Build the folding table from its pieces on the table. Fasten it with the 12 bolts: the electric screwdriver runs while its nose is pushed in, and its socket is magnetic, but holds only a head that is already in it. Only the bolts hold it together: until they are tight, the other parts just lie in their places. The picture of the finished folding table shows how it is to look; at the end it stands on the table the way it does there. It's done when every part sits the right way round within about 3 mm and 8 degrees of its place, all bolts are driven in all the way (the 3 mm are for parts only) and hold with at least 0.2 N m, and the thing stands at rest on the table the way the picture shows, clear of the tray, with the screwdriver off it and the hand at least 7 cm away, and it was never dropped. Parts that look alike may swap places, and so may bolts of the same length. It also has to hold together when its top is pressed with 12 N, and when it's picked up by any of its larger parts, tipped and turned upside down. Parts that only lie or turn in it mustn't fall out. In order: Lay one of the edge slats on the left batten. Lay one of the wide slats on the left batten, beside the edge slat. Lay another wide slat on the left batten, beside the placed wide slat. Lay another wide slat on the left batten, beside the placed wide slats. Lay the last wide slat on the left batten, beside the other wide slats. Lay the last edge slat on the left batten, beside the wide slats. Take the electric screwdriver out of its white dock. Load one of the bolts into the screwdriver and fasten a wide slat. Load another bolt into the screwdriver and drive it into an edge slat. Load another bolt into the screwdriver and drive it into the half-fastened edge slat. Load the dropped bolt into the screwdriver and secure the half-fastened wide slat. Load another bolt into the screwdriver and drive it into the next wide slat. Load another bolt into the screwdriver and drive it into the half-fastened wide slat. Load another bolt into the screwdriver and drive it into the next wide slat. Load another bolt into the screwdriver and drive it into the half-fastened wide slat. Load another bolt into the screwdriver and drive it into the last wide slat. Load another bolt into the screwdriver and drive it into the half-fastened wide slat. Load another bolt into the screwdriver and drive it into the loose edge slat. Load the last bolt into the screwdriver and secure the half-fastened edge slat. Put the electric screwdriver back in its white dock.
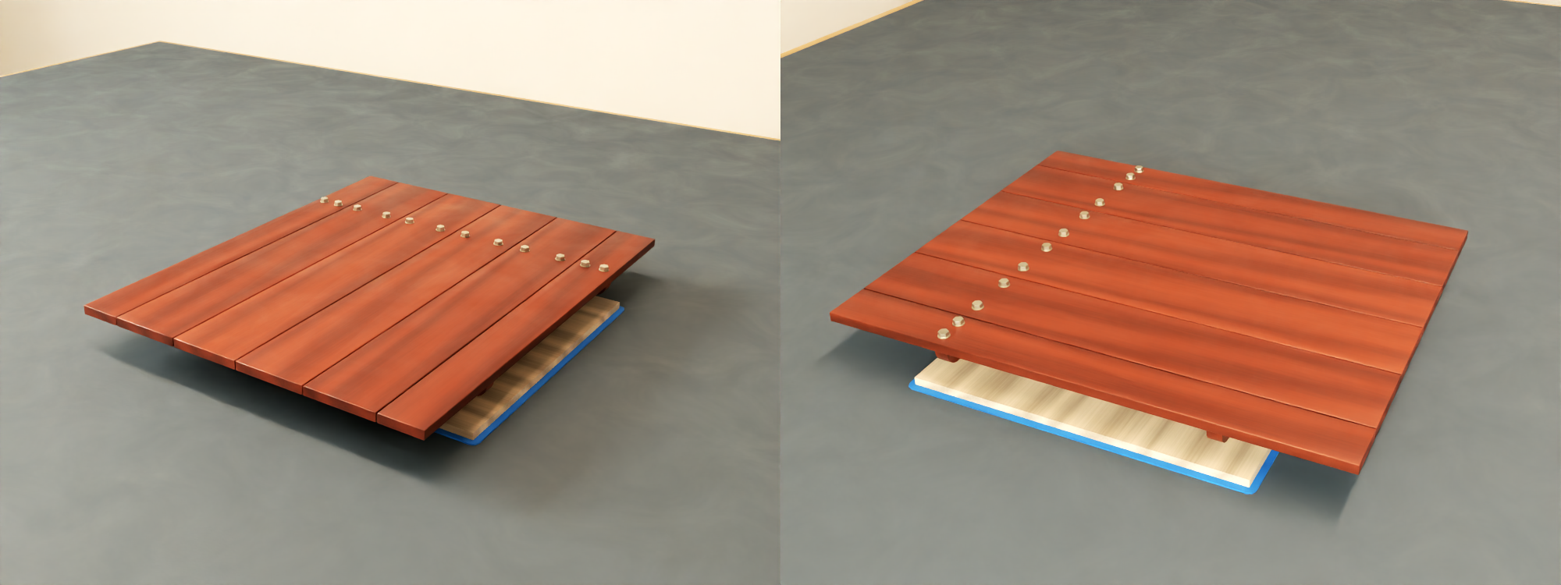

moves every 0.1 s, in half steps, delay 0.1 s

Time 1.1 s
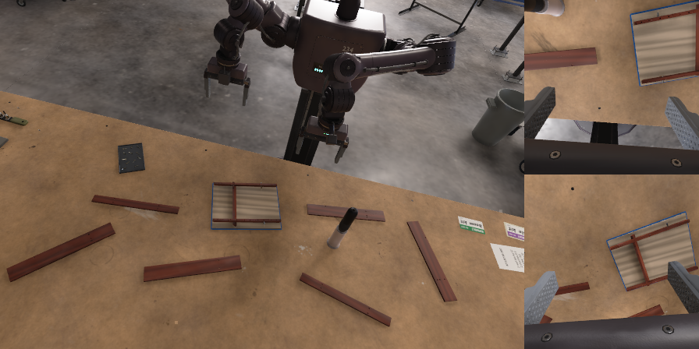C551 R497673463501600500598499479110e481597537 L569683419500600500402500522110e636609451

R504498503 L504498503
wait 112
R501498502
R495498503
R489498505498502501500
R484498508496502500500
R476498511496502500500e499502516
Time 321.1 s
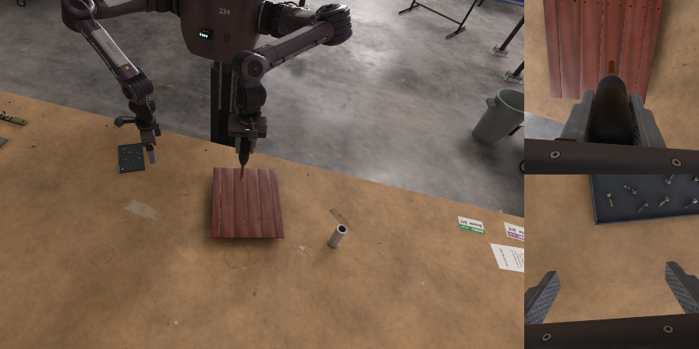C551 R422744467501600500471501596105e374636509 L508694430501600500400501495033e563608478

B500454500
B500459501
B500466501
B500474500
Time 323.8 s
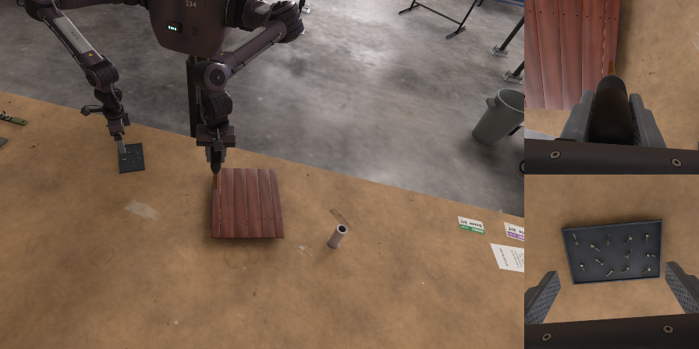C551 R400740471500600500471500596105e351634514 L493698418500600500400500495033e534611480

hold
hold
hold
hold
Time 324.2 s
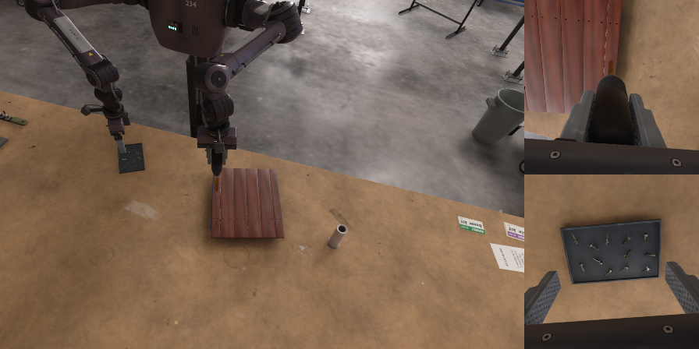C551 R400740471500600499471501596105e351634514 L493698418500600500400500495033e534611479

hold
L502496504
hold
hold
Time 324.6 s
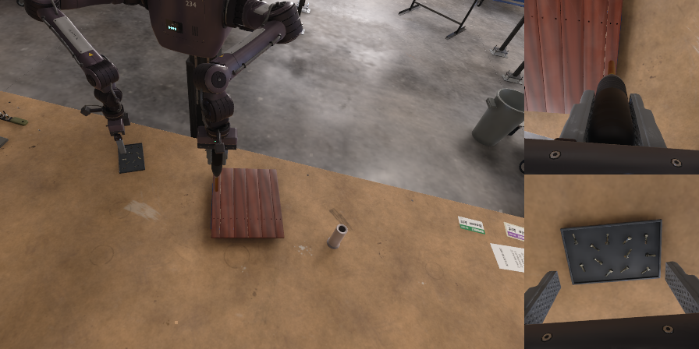C551 R400740471500600500471501596105e351634514 L494698418500600500400500495033e534611479

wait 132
R503502501500498500500
R510508498500494500500
R518520492500490500460
R527534483500484500460
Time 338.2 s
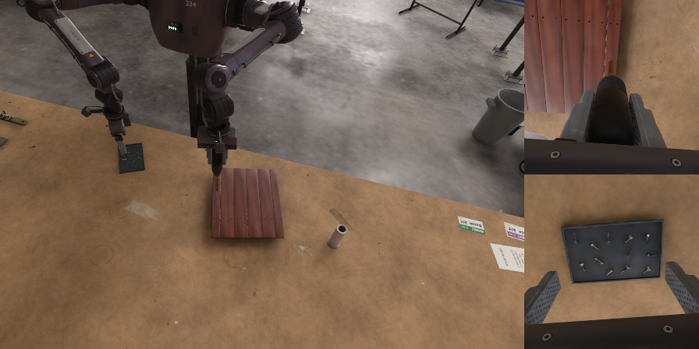C551 R403742470500600500467500594105e354636512 L494698418500600500400500495033e534611479

R537546476500478500460
R545552473500476500460
R541548474500478500460
R527532483498484501460
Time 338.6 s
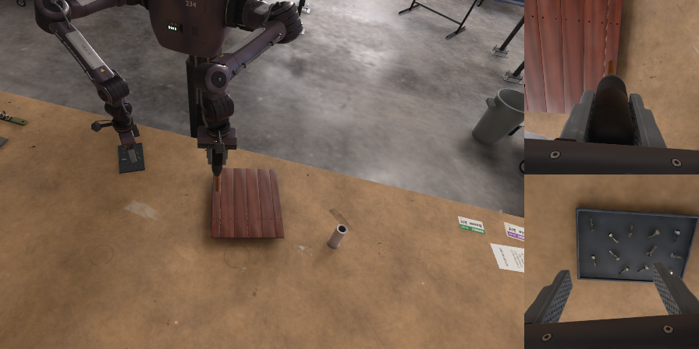C551 R411753464500600501451499587061e365642504 L494698418500600500400500495033e534611479

R514516491498492501460
R503504501500498500462
R500500504
hold
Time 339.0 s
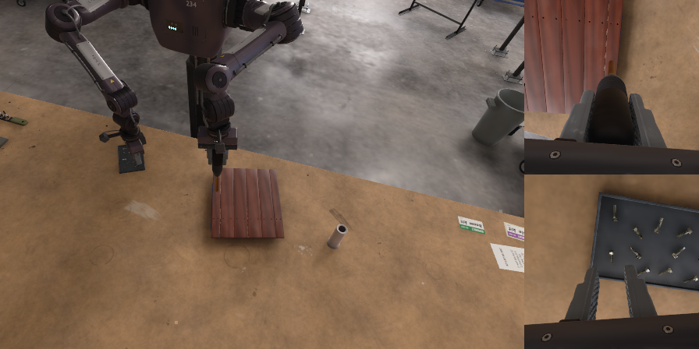C551 R414756463500600501448499586010e368644503 L494698418500600500400500495033e534611479

R498498501
hold
hold
hold
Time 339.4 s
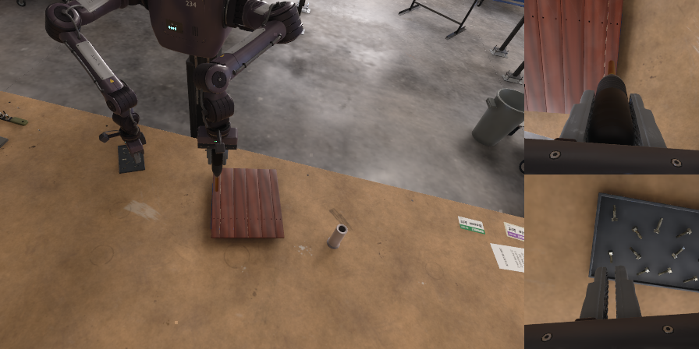C551 R413756462500600501448499586007e368644503 L494698418500600500400500495033e534611479

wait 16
R499504503
R500510504
R500518504497502499500
R501522502497504499500
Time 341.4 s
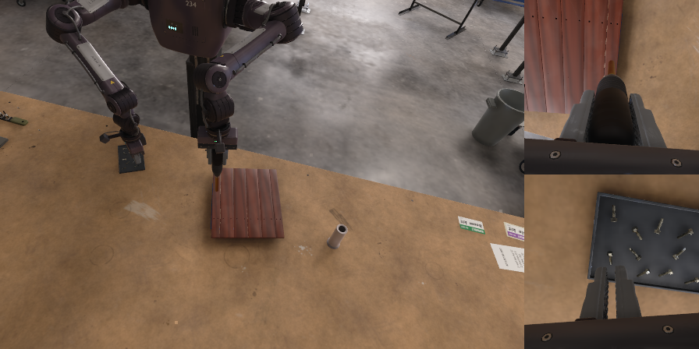C551 R414758463500600500449500586007e368645503 L494698418500600500400500495033e534611479

R501522502e513512494
R502518504500502500500 Le492498497
R499514503
R499512503
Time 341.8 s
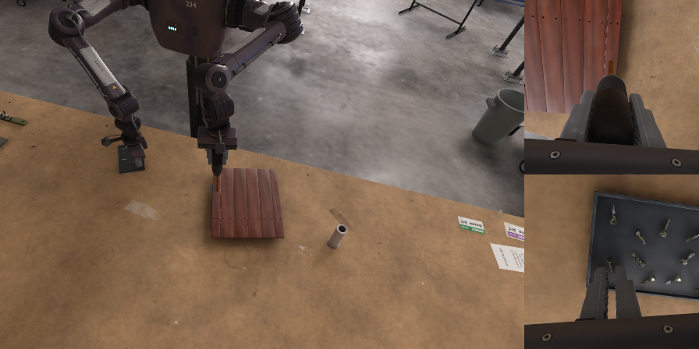C551 R414763463500600500450500587007e370647502 L494698418500600500400500495033e534610479

R497510504
hold
R496502502
R496502502498500501493
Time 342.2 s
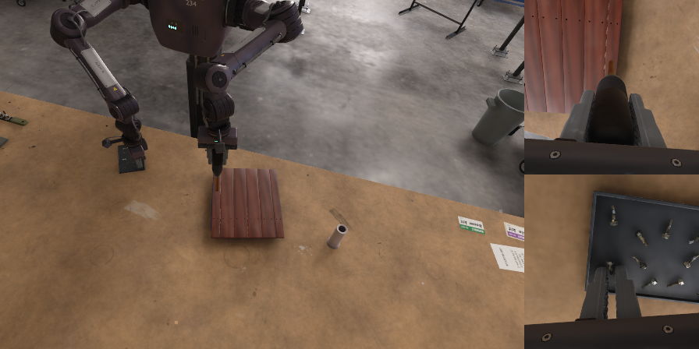C551 R414764463500600500450500587007e370648502 L494698418500600500400500495033e534611479

hold
hold
hold
hold
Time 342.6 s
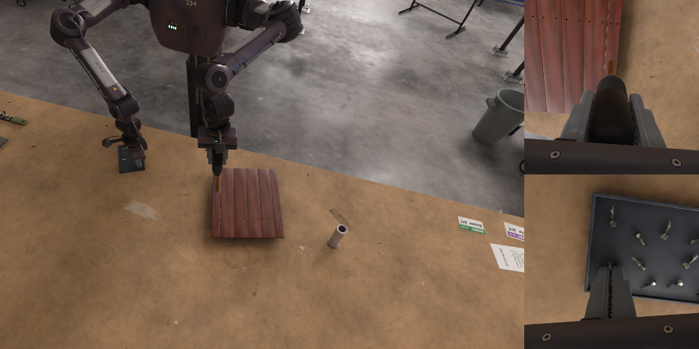C551 R414764463500600500450500587001e370648502 L494698418500600500400500495033e534611479

hold
hold
hold
R499502503
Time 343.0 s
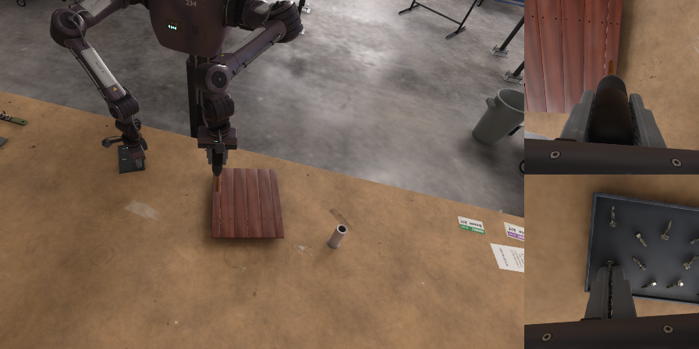C551 R414764463500600499450500587001e370648502 L494698418500600500400500495033e534611479

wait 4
R499498503 L494498505498502501500
R499492503499500498500 L485502511502504504500
R504482500497492495500 L470506521503510507500
R512476497494480492500 L450510530504518509500
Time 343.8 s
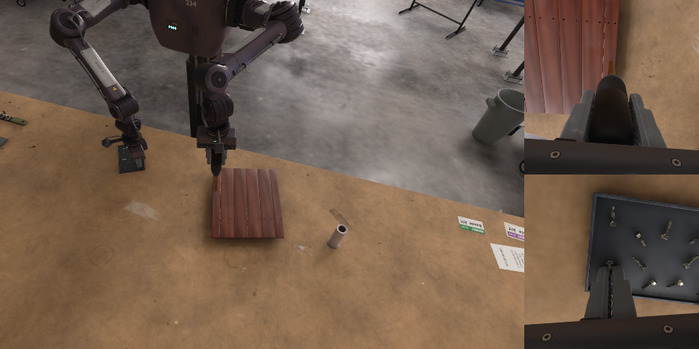C551 R414762462502600499448502585001e369646503 L490700420497600501400497499033e534611479

R519476493485462487500 L435512539506526513500
R528484489476442478500 L423518547507530519500e485512492
R537492485468428475500e455512527 L416522552508532521500
R543496482461422474500e455526532 L414522558506536522500
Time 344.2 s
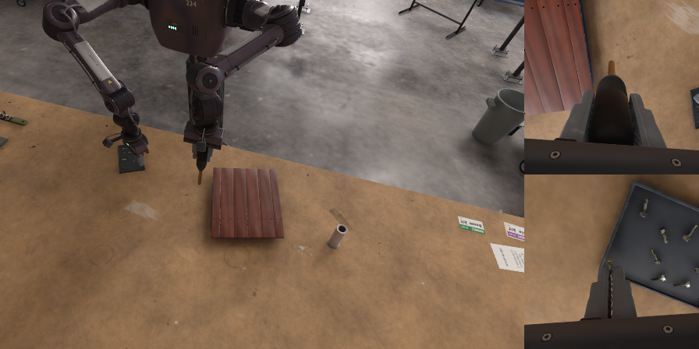C551 R419759460516598488424519562001e361645507 L476704427487599507402486517033e533614478

R543496482456424477500e462530531 L418522556506534522500
R541496483451428481500e469532528 L430524548505528520500
R541494483447432485500e474536525 L450520535502518514500
R543492482439432489500 L476508516501508506500
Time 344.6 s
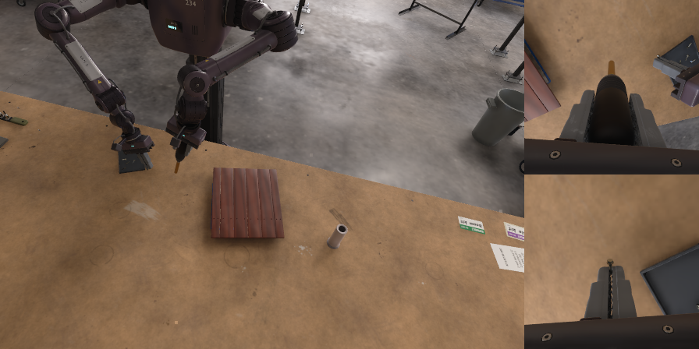C551 R428758455542587472410543501001e354651513 L459709438475596515412471539033e531619476

R543490484432434492500e488542521 L493504508499504503500
R543490482429438494500 L489512510500504504500
R539492484427444495500e504554518 L484518514502504504500
R535492486430452497500 L488514508
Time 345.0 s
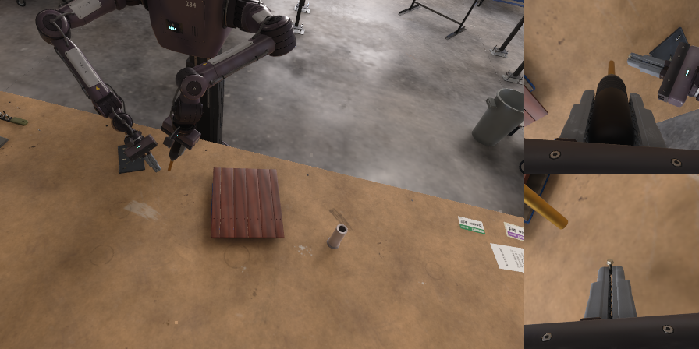C551 R439756451566562457431527433001e352660517 L456713441473595517415468542033e530621475

R526494490440464499500e513548509 L495506504
R522496494458476500500
R513498499476488500500 L502496504
R505496502489494501500
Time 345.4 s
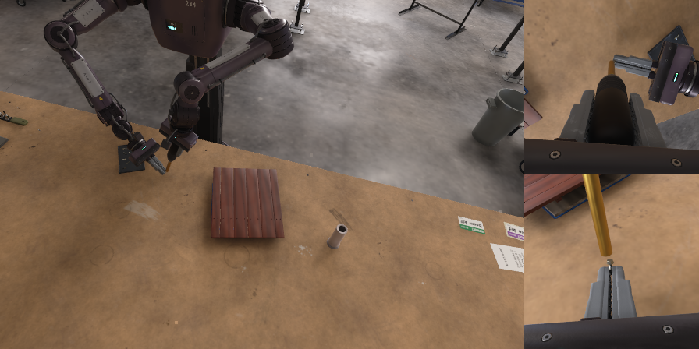C551 R443755449574548453446502416001e354667518 L455714441473595517415468542033e530621475

R502498504497498499500
hold
hold
hold
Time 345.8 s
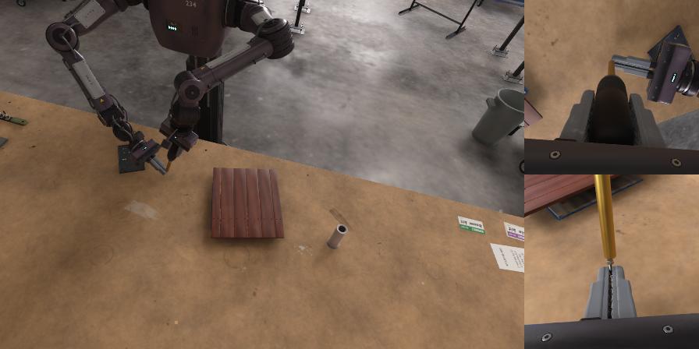C551 R444755449575546453447500415001e354667519 L455714441473595517415468542033e530621475

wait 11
L500496504
L498498505
L497500504
L497502504
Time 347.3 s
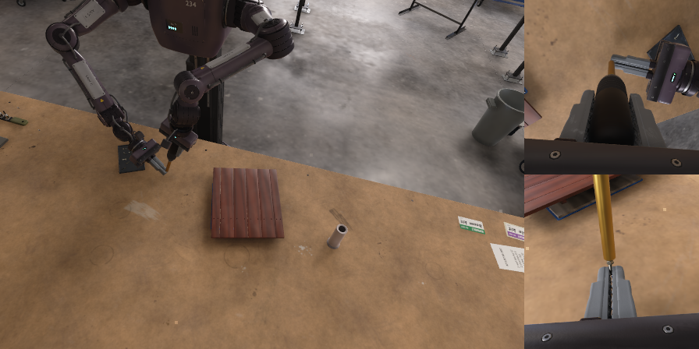C551 R444755449575546453447500415001e354667519 L454715441473595517415468542033e530622475

L498502505
L501502506
hold
L503500505498508501500
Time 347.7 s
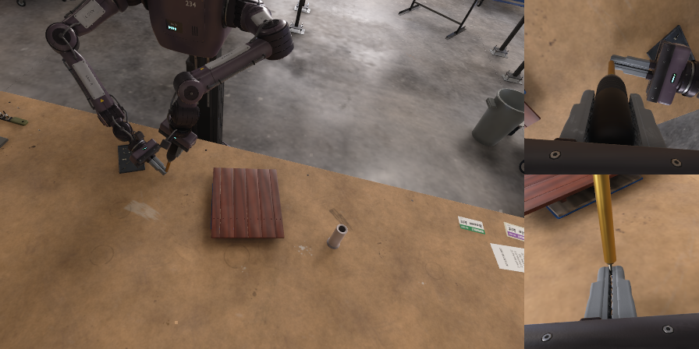C551 R443756449575547453447500415001e354667519 L454715442473595517415468543033e530622475

L504502505495520504500
R500494500 L503502501492526506500
L502500499492530506500
L500498500491530504500
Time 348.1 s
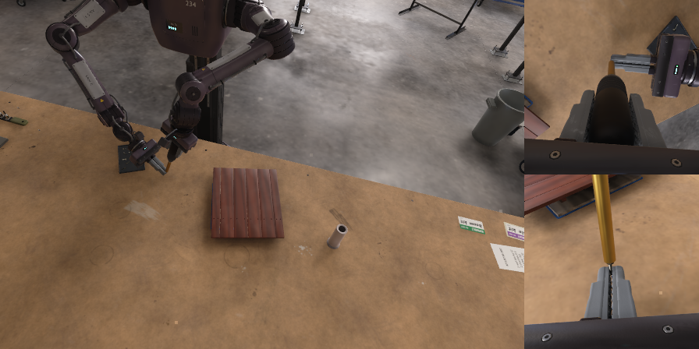C551 R443755449575547453447500415001e354667518 L455716441472594517428467561033e530621475

L496498502491530504500
L495498503491530504500
L495498504491528504500e486490498
Re502508504 L497498508490528507500
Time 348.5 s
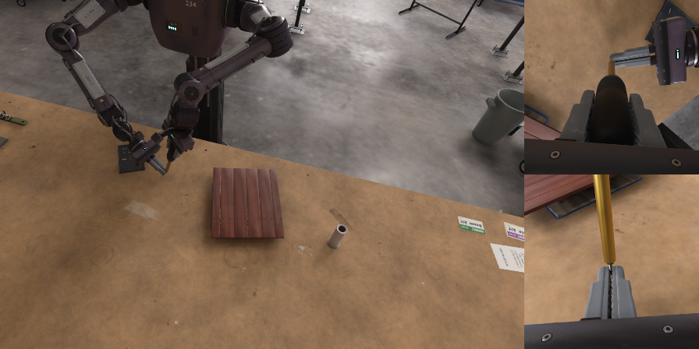C551 R443755449575547453447500415001e354667519 L454715441473595517443470576033e528619475

L500498509490530507500
L501500506493530508500
L503498505494530507500
L502500504491536509500e495506498
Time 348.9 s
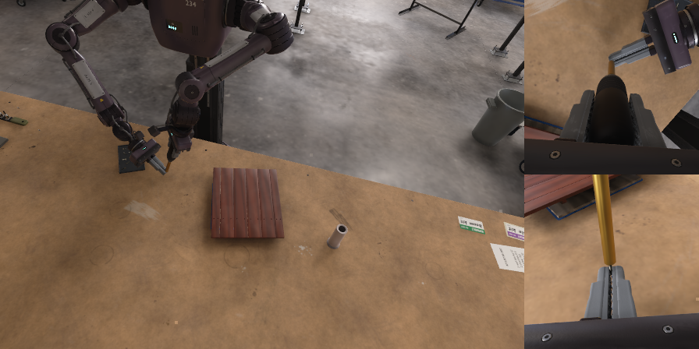C551 R443755449575546453447500415001e354667519 L454715442472595517463473589033e529618476

L500502504487548510500
L499502503485562511500e489506494
L499498503482572513500
L500500504480574514500e489504496
